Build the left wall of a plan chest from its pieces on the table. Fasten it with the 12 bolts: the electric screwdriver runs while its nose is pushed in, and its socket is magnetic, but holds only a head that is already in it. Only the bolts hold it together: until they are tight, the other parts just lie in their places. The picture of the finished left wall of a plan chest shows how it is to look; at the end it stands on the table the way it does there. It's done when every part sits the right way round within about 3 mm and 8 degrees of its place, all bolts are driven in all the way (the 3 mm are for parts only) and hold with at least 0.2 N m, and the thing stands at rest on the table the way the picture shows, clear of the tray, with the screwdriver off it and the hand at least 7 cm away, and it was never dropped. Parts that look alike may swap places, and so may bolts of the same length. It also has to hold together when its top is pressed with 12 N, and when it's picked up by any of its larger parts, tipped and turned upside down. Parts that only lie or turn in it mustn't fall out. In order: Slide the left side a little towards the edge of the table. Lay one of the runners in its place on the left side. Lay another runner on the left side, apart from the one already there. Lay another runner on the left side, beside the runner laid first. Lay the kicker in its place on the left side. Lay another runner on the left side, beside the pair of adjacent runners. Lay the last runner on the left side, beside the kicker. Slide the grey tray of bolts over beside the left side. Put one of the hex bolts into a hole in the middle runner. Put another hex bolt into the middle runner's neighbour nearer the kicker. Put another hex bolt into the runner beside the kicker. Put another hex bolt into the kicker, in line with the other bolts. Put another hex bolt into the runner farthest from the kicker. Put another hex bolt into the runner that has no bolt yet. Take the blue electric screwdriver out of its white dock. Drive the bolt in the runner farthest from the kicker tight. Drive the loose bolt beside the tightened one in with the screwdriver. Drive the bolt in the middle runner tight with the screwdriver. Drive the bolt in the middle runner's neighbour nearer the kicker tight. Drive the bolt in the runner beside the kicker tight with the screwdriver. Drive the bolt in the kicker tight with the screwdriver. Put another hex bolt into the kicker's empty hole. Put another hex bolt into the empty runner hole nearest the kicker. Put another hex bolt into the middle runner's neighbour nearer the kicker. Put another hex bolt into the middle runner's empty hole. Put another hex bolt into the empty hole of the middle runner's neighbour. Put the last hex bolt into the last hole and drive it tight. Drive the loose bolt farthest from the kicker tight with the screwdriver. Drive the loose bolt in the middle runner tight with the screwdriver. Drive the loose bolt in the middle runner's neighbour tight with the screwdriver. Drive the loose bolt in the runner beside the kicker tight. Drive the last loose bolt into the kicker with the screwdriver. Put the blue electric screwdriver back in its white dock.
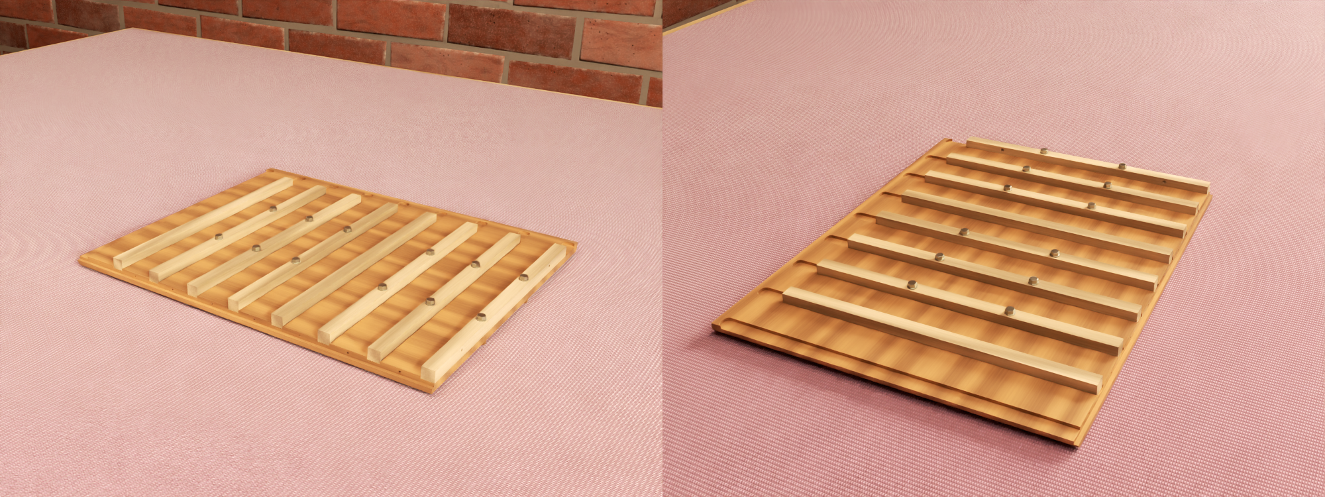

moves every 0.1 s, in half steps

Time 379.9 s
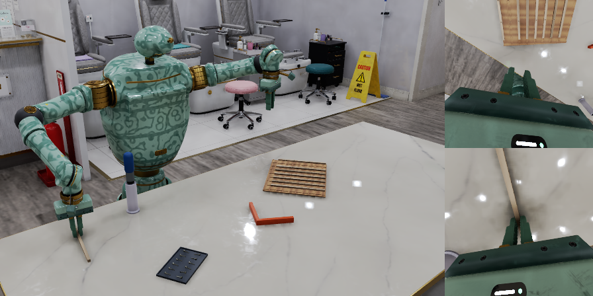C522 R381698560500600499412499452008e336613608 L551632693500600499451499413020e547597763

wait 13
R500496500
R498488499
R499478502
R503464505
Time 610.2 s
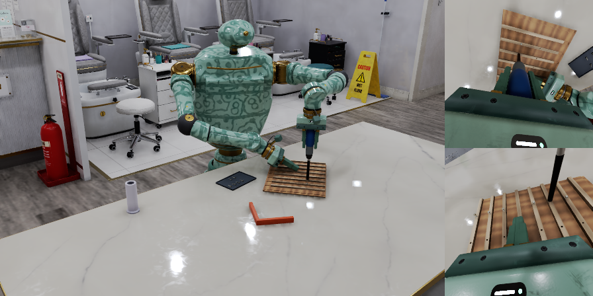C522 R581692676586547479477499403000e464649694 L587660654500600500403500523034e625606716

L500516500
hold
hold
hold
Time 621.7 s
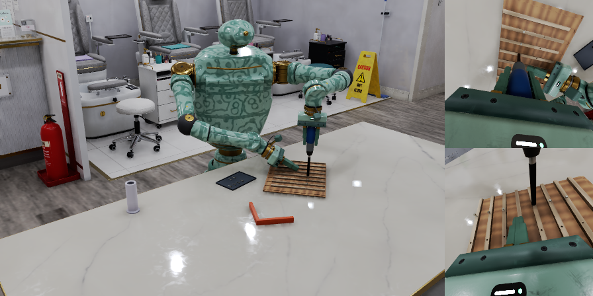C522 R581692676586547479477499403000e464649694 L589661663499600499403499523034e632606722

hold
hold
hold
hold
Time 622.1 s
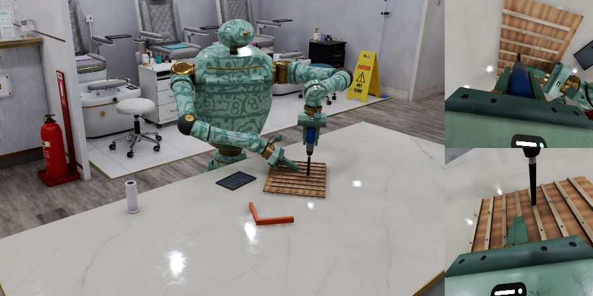C522 R581692676586547479477499403000e464649694 L589661663499600499403499523034e632606722

hold
hold
hold
hold
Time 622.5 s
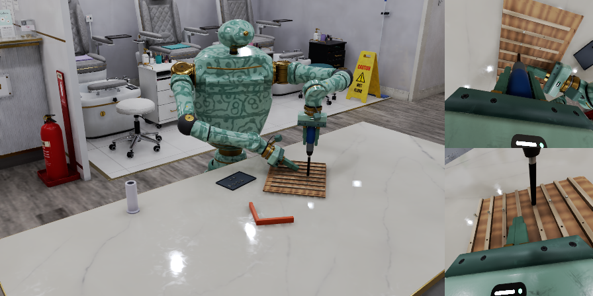C522 R581692676586547479477499403000e464649694 L589661663499600499403499523034e632606722

hold
hold
hold
hold
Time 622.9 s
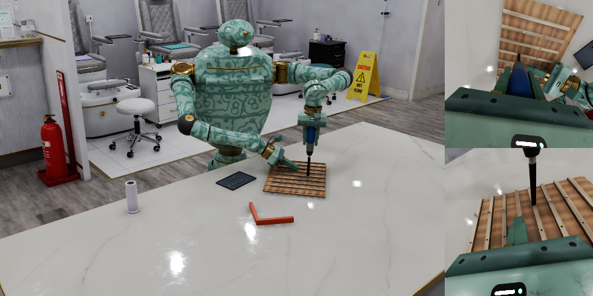C522 R581692676586547479477499403000e464649694 L589661663499600499403499523034e632606722

hold
hold
hold
hold
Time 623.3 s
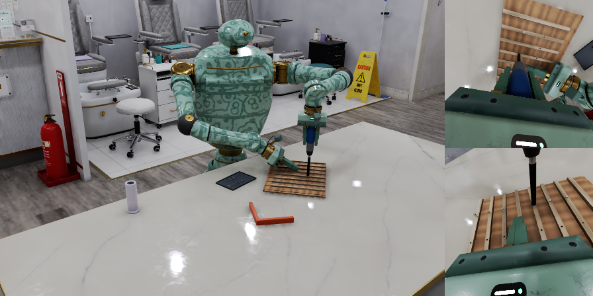C522 R581692676586547479477499403000e464649694 L589661663499600499403499523034e632606722

hold
hold
hold
hold
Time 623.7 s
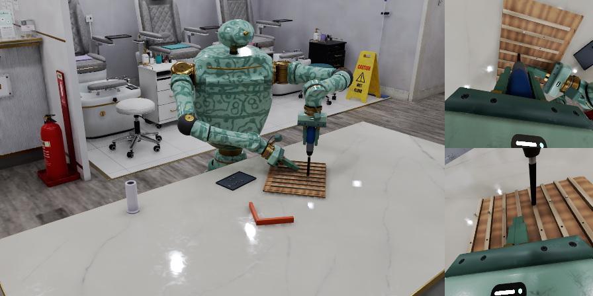C522 R581692676586547479477499403000e464649694 L589661663499600499403499523034e632606722

hold
hold
hold
hold
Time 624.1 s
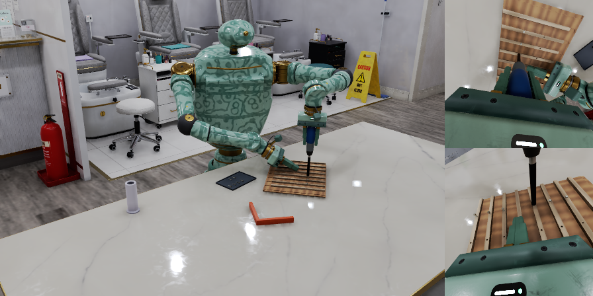C522 R581692676586547479477499403000e464649694 L589661663499600499403499523034e632606722

hold
hold
hold
hold
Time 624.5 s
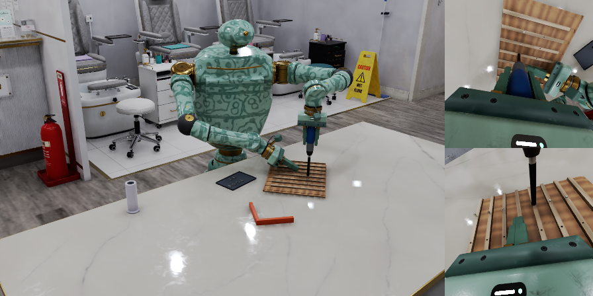C522 R581692676586547479477499403000e464649694 L589661663499600499403499523034e632606722

hold
hold
hold
hold
hold
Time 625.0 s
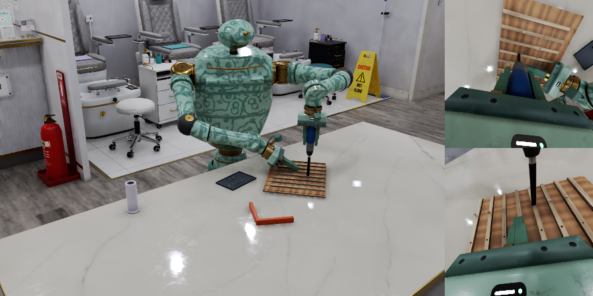C522 R581692676586547479477499403000e464649694 L589661663499600499403499523034e632606722

L501504498
L500488500
L504476508
L507470519502498501500
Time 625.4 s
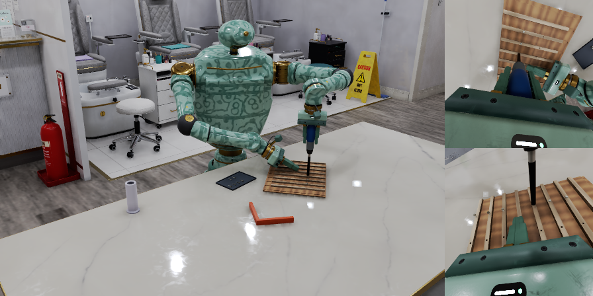C522 R581692675586547480477499403000e464649694 L589658664499600499403499523034e632604723

L511474539
L511488558
L515498566
L516500562
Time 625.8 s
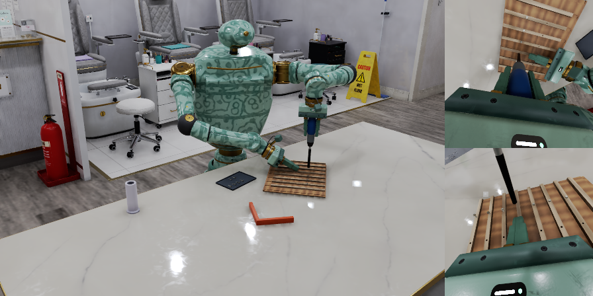C522 R581692675586547479477499403000e464649694 L592655675499600500403499523034e638602731

L511504543
L507508525
L503508511
L501504503
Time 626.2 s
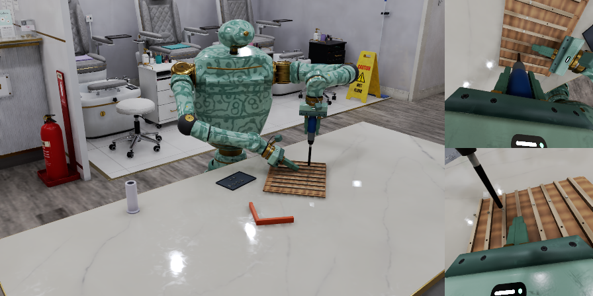C522 R581692675586547479477499403000e464649694 L594656682499600500403499523034e642603736

hold
hold
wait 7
L501500498
L499504497
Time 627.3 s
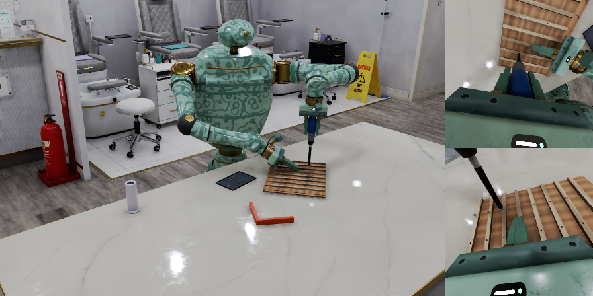C522 R581692675586547479477499403000e464649694 L594656682499600500403499523034e642603736

L499508497
L501512498
L501512498
L500516500
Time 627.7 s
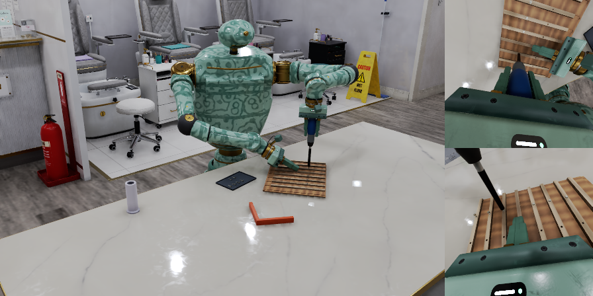C522 R581692675586547479477499403000e464649694 L593658681499600500403499523034e642604736

hold
L503512499
hold
hold
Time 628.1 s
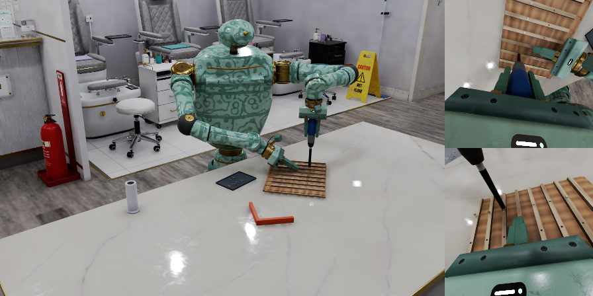C522 R581692676586547479477499403000e464649694 L593658681500600499403500523034e641604735

L499514502
L501514503502500501500
hold
L506516495
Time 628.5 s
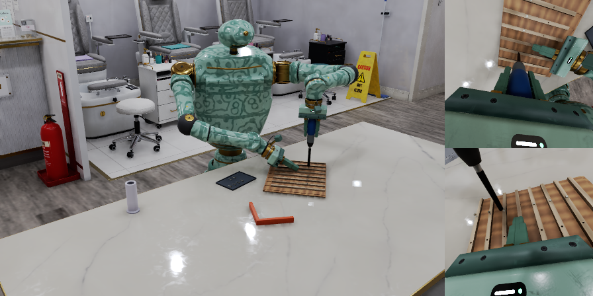C522 R581692676586547479477499403000e464649694 L593658682500600501403499523034e641604735

hold
L499514497
hold
hold
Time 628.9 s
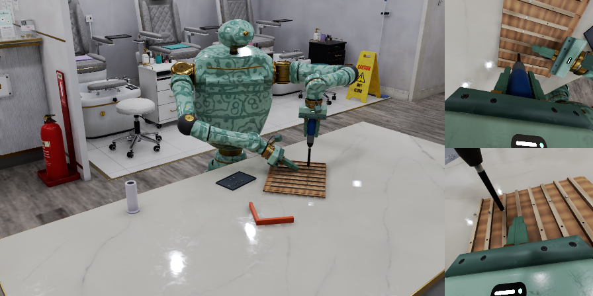C522 R581692676586547479477499403000e464649694 L593659682499600501403499523034e642605736

hold
hold
hold
hold
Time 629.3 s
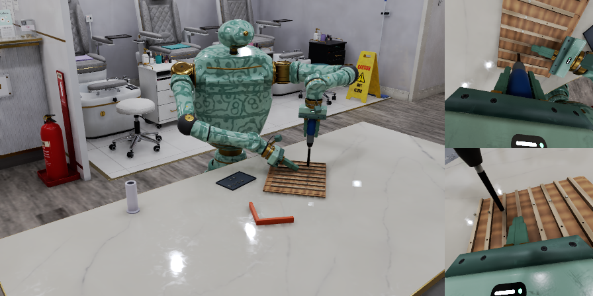C522 R581692676586547479477499403000e464649694 L593659682498600501403498523034e642605736

L505512497
hold
hold
L499514502
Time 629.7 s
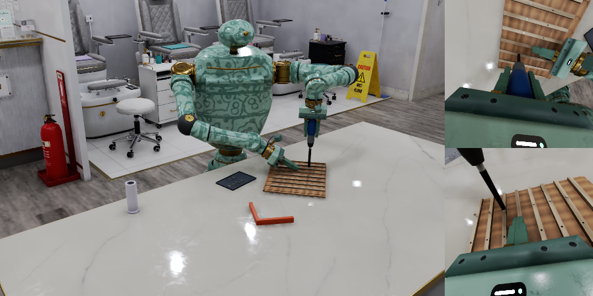C522 R581692676586547479477499403000e464649694 L593659681499600499403499523034e642605736

hold
L504516499
hold
L501514496
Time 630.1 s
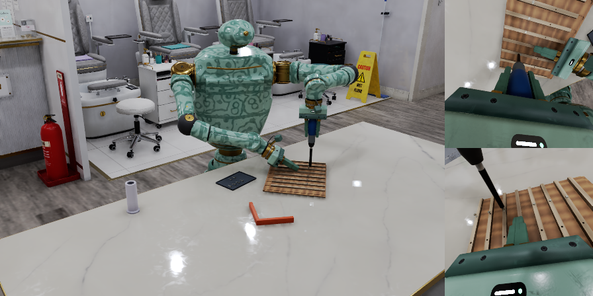C522 R581692676586547480477499403000e464649694 L594659681501600499403501523034e641604735

L496514501
hold
hold
hold
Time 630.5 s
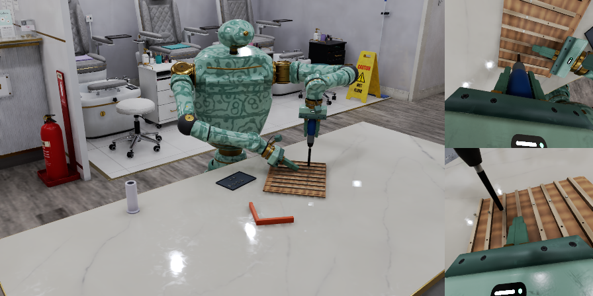C522 R581692676586547479477499403000e464649694 L593659682500600501403499523034e642605735

hold
L499516497
hold
L501514504
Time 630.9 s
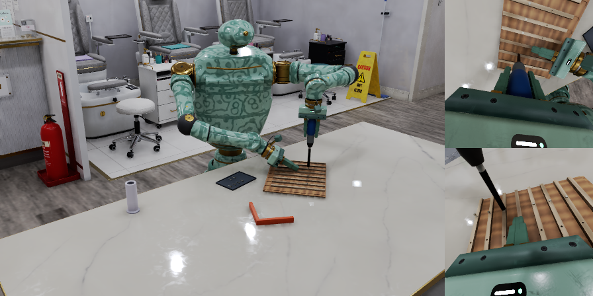C522 R581692676586547479477499403000e464649694 L593659681498600499403498523034e642605736

hold
hold
hold
hold
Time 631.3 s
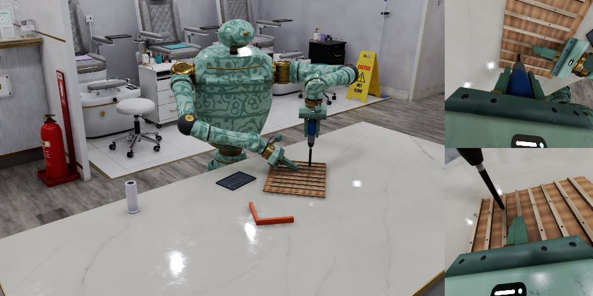C522 R581692676586547479477499403000e464649694 L594659681501600499403501523034e641604735

hold
L501516503
hold
hold
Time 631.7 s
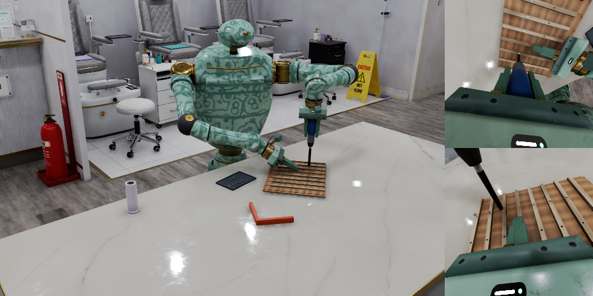C522 R581692676586547479477499403000e464649694 L594659682500600500403500523034e641604735

hold
L496514499
hold
hold
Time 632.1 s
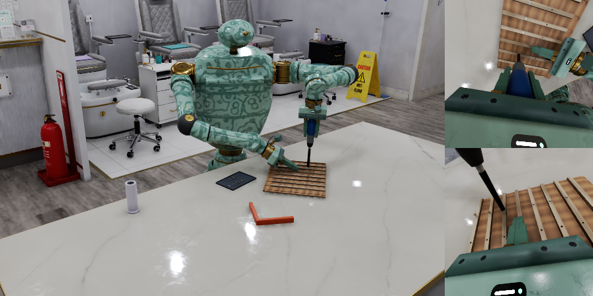C522 R581692676586547479477499403000e464649694 L593659681498600500403498523034e642605736

L504516501
hold
L501514498
L498514499
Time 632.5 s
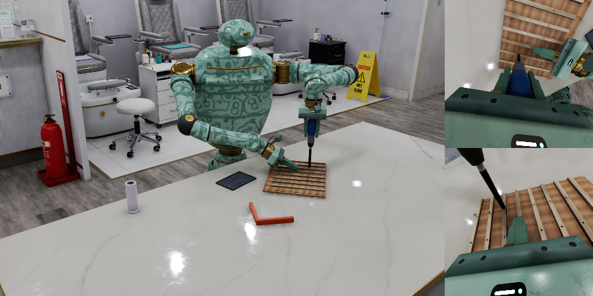C522 R581692676586547480477499403000e464649694 L593659681500600498403500523034e642605736

hold
hold
hold
hold
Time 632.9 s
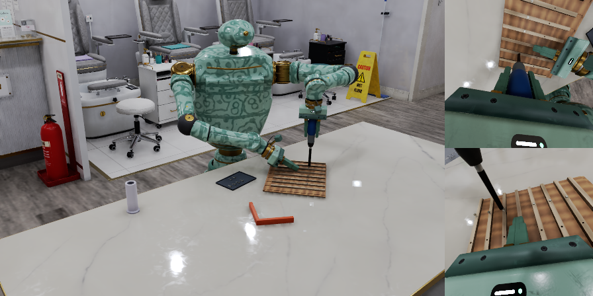C522 R581692676586547479477499403000e464649694 L594659681500600500403500523034e641604735

L499516497
hold
hold
L506514502
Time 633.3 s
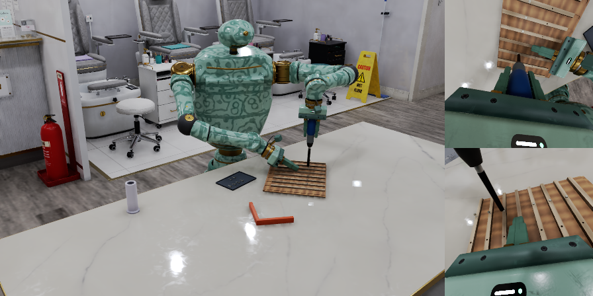C522 R581692676586547479477499403000e464649694 L593659682499600501403498523034e642605736

hold
hold
hold
hold
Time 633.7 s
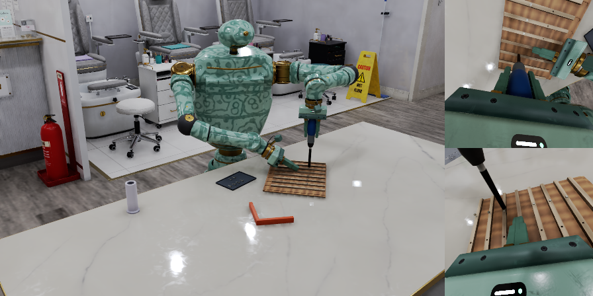C522 R581692676586547479477499403000e464649694 L593659681499600498403499523034e642605736

L501516503
hold
hold
hold
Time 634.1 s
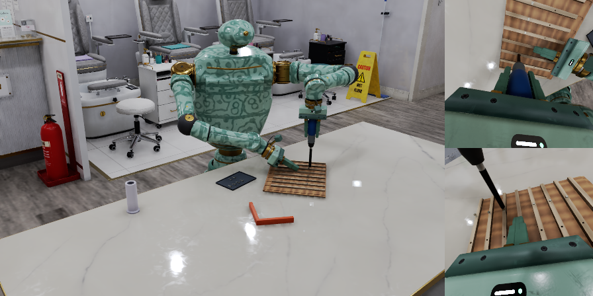C522 R581692676586547479477499403000e464649694 L594659681501600498403501523034e641604735

L497514503
L501514504
L504516501
hold
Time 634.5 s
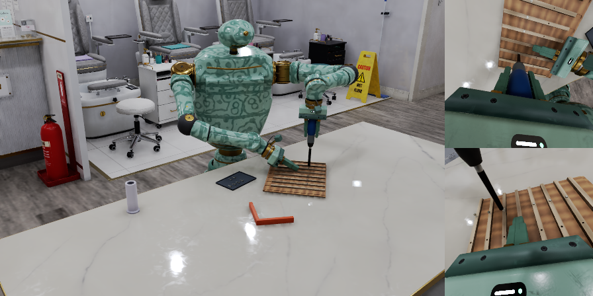C522 R581692676586547479477499403000e464649694 L594659682500600500403500523034e642605735

hold
hold
hold
L504514501
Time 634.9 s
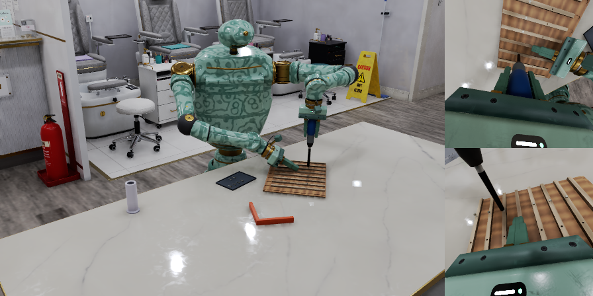C522 R581692676586547479477499403000e464649694 L593659682499600501403498523034e642605736

hold
hold
hold
hold
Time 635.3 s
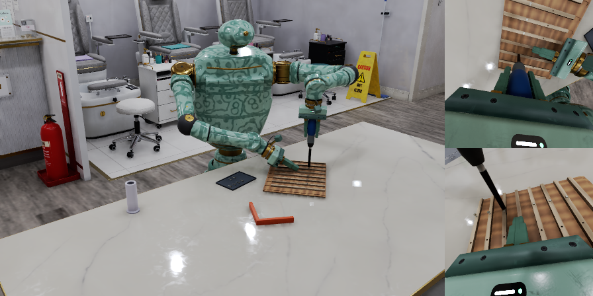C522 R581692676586547479477499403000e464649694 L593659681499600499403499523034e642605736

L501516503
hold
hold
hold
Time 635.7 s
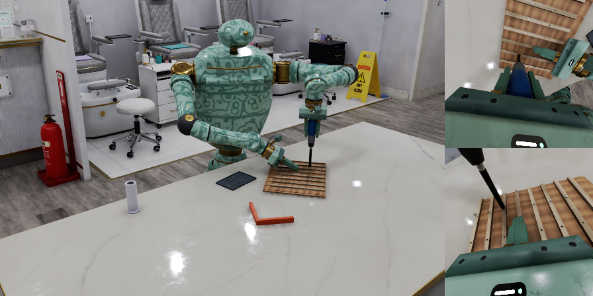C522 R581692676586547479477499403000e464649694 L594659681501600498403501523034e641605735

L497514503
hold
L506516502
L505516497
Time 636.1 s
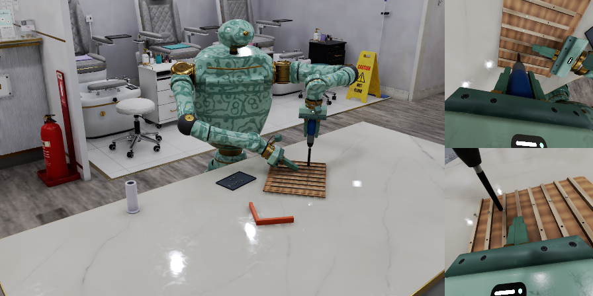C522 R581692676586547479477499403000e464649694 L594659682500600501403499523034e642605736

hold
L499514497
hold
hold
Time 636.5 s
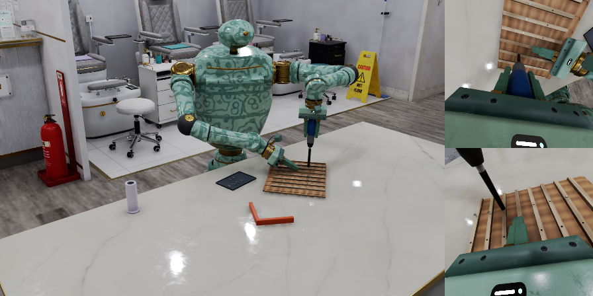C522 R581692676586547479477499403000e464649694 L593659681499600499403499523034e642605736

hold
hold
hold
hold
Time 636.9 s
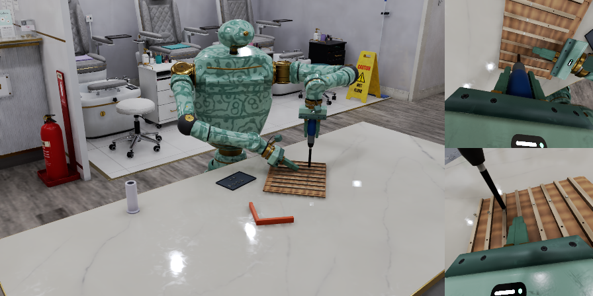C522 R581692676586547479477499403000e464649694 L593659681499600498403500523034e642605736

hold
L502516501
hold
hold
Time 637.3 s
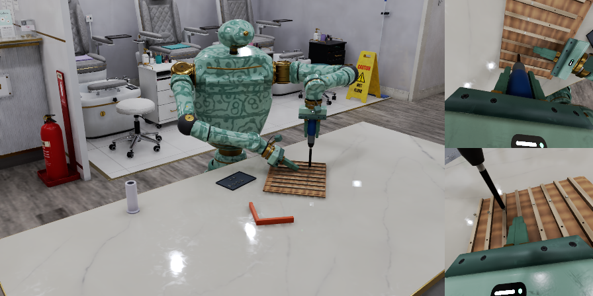C522 R581692676586547479477499403000e464649694 L593659681501600498403501523034e641605735

L499514502
hold
L504516501
hold
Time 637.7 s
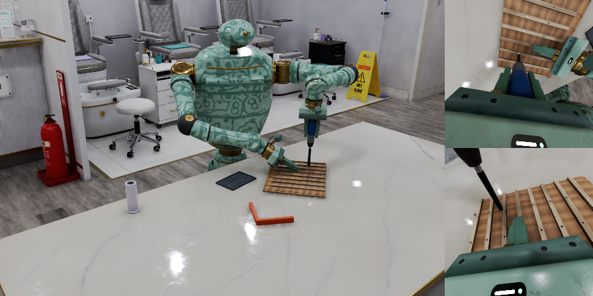C522 R581692676586547479477499403000e464649694 L594659682500600501403500523034e641605735

hold
L498514499
hold
hold
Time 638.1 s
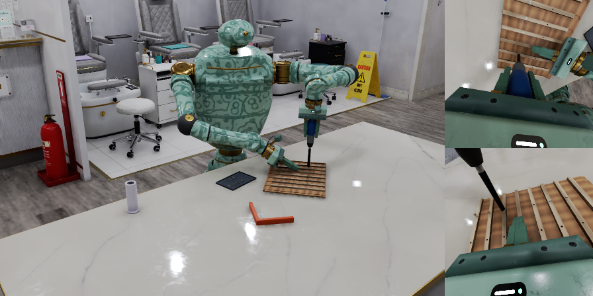C522 R581692676586547479477499403000e464649694 L593659682499600500403499523034e642605736

L503516499
hold
L501514498
hold
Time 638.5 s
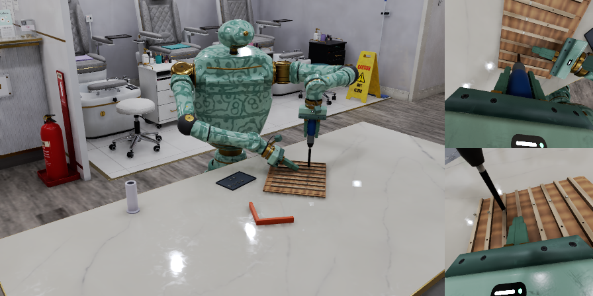C522 R581692676586547479477499403000e464649694 L593659681498600499403499523034e642605736

hold
L504516499
hold
L499514497
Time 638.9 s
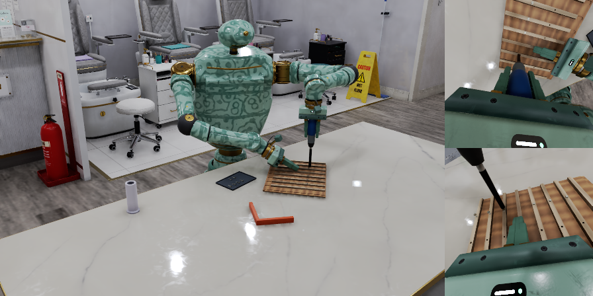C522 R581692676586547480477499403000e464649694 L594659681501600498403501523034e642605735

L497514501
hold
hold
hold
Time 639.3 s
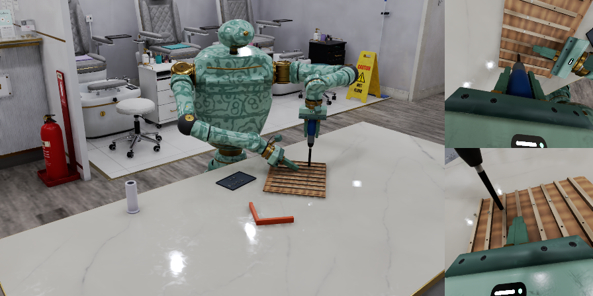C522 R581692676586547479477499403000e464649694 L594659681501600500403501523034e641605735

hold
hold
L501516503
hold
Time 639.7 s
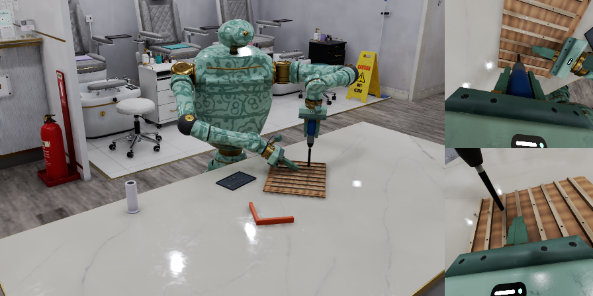C522 R581692676586547479477499403000e464649694 L593659681499600500403499523034e642605736

hold
hold
hold
L503514503
